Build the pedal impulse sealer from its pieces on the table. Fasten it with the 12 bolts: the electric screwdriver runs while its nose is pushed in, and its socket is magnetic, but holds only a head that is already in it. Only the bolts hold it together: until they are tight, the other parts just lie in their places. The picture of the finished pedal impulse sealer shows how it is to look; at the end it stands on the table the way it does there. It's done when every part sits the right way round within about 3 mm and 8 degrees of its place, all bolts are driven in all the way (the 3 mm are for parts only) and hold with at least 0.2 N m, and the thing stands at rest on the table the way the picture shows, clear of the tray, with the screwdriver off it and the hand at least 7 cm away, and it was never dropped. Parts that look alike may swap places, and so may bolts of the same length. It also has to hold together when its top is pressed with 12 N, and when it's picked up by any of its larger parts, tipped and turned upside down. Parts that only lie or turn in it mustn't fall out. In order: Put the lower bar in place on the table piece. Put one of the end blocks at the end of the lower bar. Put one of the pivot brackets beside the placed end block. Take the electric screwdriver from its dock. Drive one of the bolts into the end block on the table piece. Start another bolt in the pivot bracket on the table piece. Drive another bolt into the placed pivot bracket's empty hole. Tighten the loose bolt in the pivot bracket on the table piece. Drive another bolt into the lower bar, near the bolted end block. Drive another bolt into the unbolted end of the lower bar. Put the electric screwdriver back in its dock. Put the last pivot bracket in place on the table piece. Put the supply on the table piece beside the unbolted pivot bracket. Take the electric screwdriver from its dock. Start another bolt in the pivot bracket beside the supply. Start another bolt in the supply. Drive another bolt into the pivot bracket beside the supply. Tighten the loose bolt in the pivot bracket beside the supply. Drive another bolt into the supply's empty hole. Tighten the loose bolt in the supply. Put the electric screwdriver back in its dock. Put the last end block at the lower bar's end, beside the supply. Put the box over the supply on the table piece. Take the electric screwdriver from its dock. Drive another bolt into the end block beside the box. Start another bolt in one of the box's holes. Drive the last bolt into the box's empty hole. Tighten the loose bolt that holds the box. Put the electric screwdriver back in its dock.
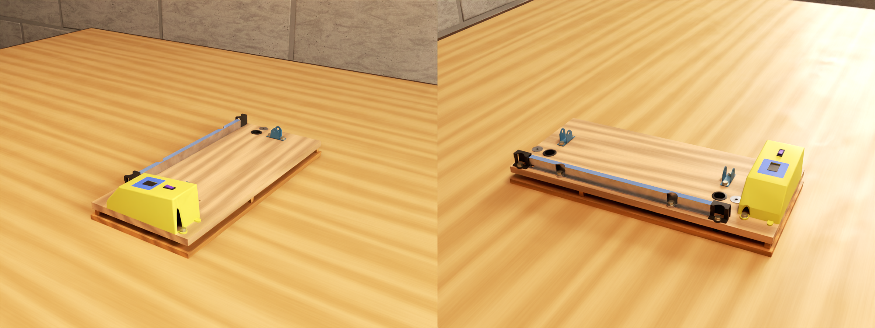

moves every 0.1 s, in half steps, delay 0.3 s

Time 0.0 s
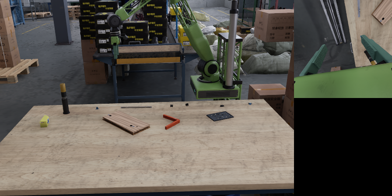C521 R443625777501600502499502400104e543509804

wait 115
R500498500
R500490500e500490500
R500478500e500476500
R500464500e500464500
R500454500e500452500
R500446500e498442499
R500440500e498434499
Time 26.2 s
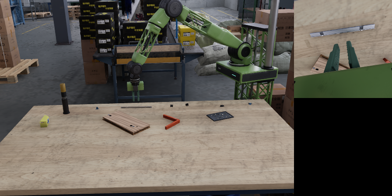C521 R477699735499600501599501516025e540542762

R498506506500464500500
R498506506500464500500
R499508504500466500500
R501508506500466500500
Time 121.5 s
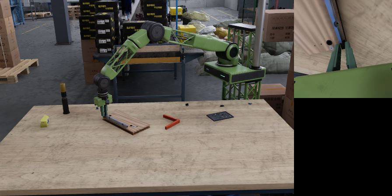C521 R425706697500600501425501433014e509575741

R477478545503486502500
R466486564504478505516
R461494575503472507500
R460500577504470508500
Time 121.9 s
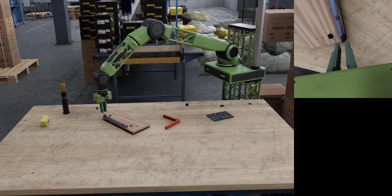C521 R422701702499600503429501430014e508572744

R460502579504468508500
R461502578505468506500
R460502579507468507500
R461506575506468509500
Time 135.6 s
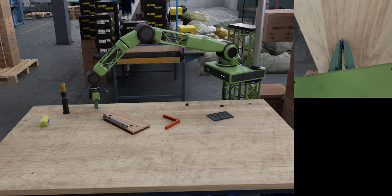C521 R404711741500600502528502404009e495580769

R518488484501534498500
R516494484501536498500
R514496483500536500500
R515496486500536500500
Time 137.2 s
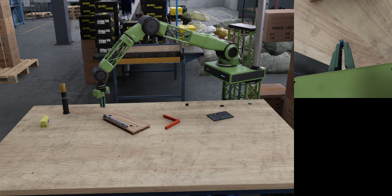C521 R419705727502600501428502431009e503568760

R515498486498536499500
R515496486498534499500
R513496485500534500500
R514496483500536500500
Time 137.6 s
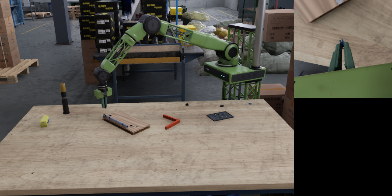C521 R423705724502600500411502454009e504566758

R516498484500536500500
R517500485501536498500
R517498485501536498500
R515498486500534500500
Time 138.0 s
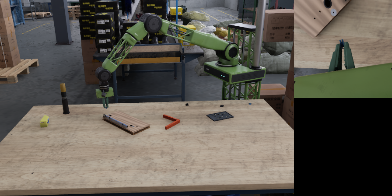C521 R426704721502600499402501479009e506564755

R513498487500534500500
R515500486500536500500
R516498484500536500500
R517496482500536500500
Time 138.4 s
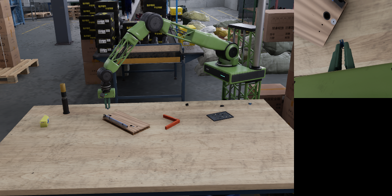C521 R430704718502600499400502507009e508563753

R516498484500536500500
R516498484500534500500
R516498487498534499500
R516500487498536499500
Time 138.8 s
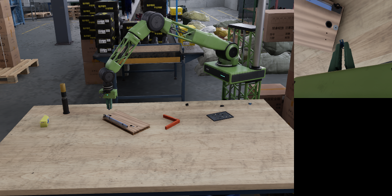C521 R433703714501600499405501531009e510561750

R516502487500536500500
R518500484500534500500
R521500480500532500500
R519504479500528500500
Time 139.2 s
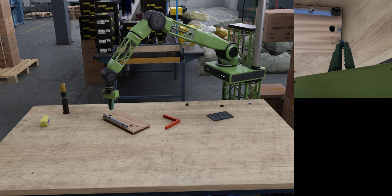C521 R437703711501600498417502555009e512560748

R518508481500522500500
R512514489500514500500
R506520492
R501518496
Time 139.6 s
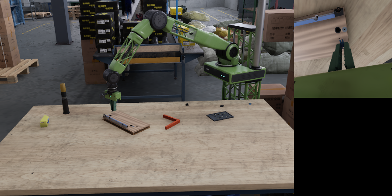C521 R441704707500600498430501572009e514559745

hold
hold
hold
hold
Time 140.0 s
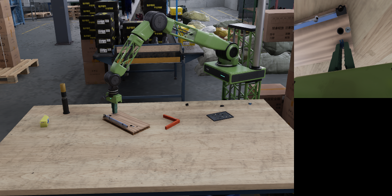C521 R442707706500600498432501573009e513561744

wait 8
R500500500500502500500
hold
hold
hold
hold
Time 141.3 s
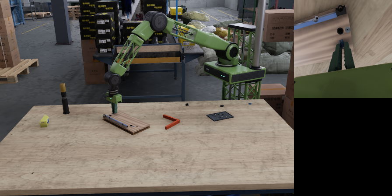C521 R442707706500600498433501574009e513561744

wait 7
R502504501
R501508503
R501508503
R502506501
R500504500
R500504500
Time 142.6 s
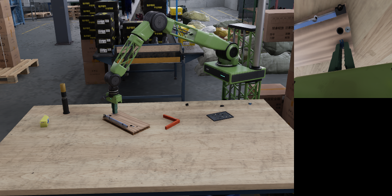C521 R442708706500600498433501574009e513561744

R500504500
R500500500
hold
hold
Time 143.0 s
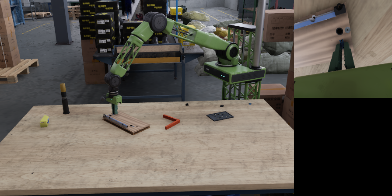C521 R442709706500600498433501574009e513562744

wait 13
R498500499
hold
hold
hold
hold
R500500500500500500504
hold
hold
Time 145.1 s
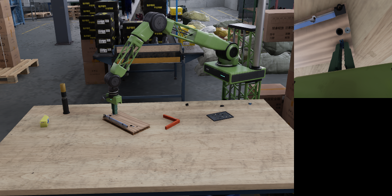C521 R442709706500600498433501574009e513562744

hold
R500500500500500500497
hold
hold
hold
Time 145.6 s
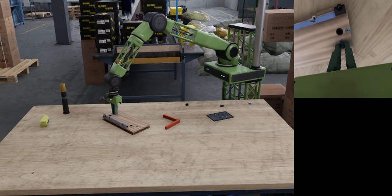C521 R442709706500600498433501574012e513562744

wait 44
R500498500500500500505
R500496500
R500490500
R500484500
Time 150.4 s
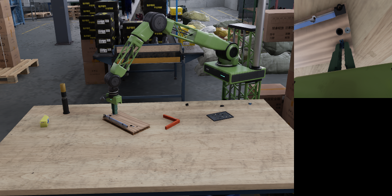C521 R442709706500600498433501574012e513562744

R497480501
R496474502
R495466504500494500500
R489454509500484500500
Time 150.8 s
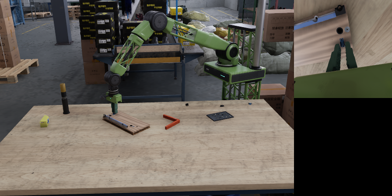C521 R442705706500600498433501574015e513560744

R483450515500474500535
R482456516500468500500
R482462516501466498500
R482466516500466500500
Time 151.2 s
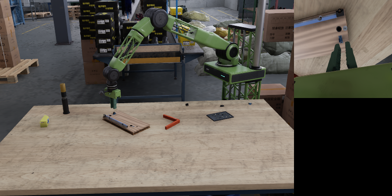C521 R439695709500600498423501563029e515554747

R482466516500466500500
R481464514500466500500
R481466514500466500500
R482466516502466501500
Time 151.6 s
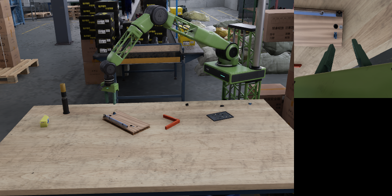C521 R434687712501600498409502541050e515551751

R482466516502464501500
R481466514500464500500
R481466514500466500500
R483466515500466500500
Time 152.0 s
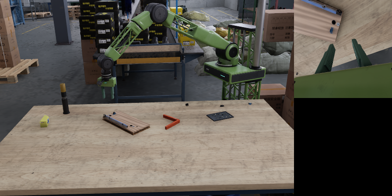C521 R431681715501600499402501518050e515548754

R483466515500466500500
R482466516500466500500
R480468518502466501500
R482466516502466501500
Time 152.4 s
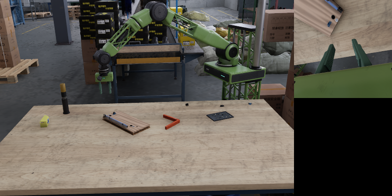C521 R426672719502600499401502488050e515546757

R481466514500466500500
R481464514500466500500
R483464515500466500500
R483464515500466500500
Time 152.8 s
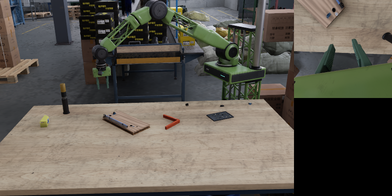C521 R422665722501600500406501466050e515544760

R480468515500466500500
R483470515501468498500
R484468513502470501500
R484468516502474501500
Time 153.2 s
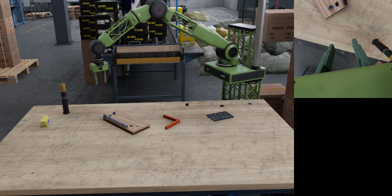C521 R418658725502600501418502442050e514543763

R484468516500480500500
R484474513500484500500
R489480509500488500500
R495488504
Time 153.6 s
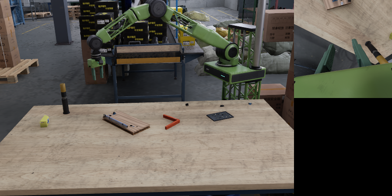C521 R414651728502600502432502427050e514542766

hold
hold
hold
hold
